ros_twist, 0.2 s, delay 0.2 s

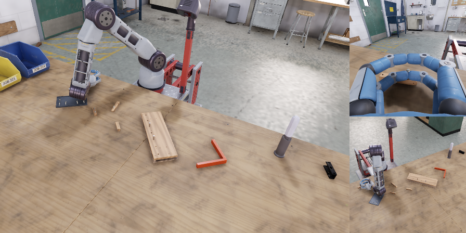R 527 -278 42, -90 -42 -11, -42 91 0, 0, tips 18 -6 130, 18 5 130, -18 7 130, -18 -6 130. Base. Camera 1561 660 764, -75 -29 -59, -42 90 9

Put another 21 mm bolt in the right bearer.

twist: {linear: {x: 0.000, y: 0.000, z: 0.000}, angular: {x: 0.00, y: 0.00, z: 0.00}}
gripper: {position: 0.003}
thumb: {thumb_x: 0.000, thumb_y: -0.047, thumb_z: 0.013}
index: {index_x: 0.000, index_y: 0.065, index_z: 0.020}
middle: {middle_x: 0.000, middle_y: 0.063, middle_z: 0.021}
ring: {ring_x: 0.000, ring_y: -0.060, ring_z: 0.020}
cmd_vel: {linear: {x: 0.000, y: 0.000}, angular: {z: 0.00}}
